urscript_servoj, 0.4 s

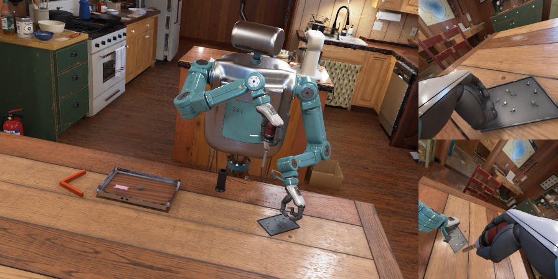R joints 84 3 -59 100 61 -92 30, 431 97 347, -1 -3 -100, 59 81 -3, 25, tips 15 24 124, 24 65 125, 7 64 125. L joints 5 26 -30 115 -15 -81 97, 434 239 16, 27 -20 -94, -59 -80 0, 2, tips 18 -34 106, 18 -60 108, 6 -43 74. Torso joints 318. Base. Camera 1667 0 911, -89 -9 -44, -16 98 12
servoj([1.4589, 0.0518, -1.0257, 1.7435, 1.0615, -1.6080, 0.5273]) # right
rq_move(188) # right
set_thumb([0.015, 0.024, 0.124]) # right
set_index([0.024, 0.065, 0.125]) # right
set_middle([0.007, 0.064, 0.125]) # right
servoj([0.0816, 0.4598, -0.5175, 2.0060, -0.2696, -1.4145, 1.6925]) # left
rq_move(250) # left
set_thumb([0.018, -0.034, 0.106]) # left
set_index([0.018, -0.060, 0.108]) # left
set_middle([0.006, -0.043, 0.074]) # left
set_torso([0.318])
set_base([0.000, 0.000, 0.0000])

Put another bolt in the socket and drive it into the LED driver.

servoj([1.4607, 0.0509, -1.0244, 1.7430, 1.0628, -1.6095, 0.5278]) # right
rq_move(228) # right
set_thumb([0.019, 0.059, 0.111]) # right
set_index([0.022, 0.049, 0.120]) # right
set_middle([0.006, 0.049, 0.119]) # right
servoj([0.1029, 0.4245, -0.5285, 1.9607, -0.2951, -1.4154, 1.7061]) # left
set_middle([0.006, -0.043, 0.073]) # left
